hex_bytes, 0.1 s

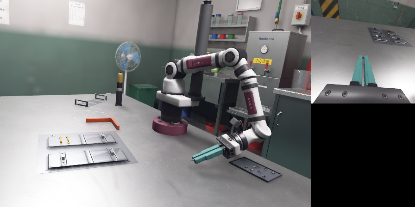R 170 337 726, -89 39 -24, -29 -9 95, 4. Camera 376, 2 22 98, 100 -10 0

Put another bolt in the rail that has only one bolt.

88584D8B76FF6D078AFFF
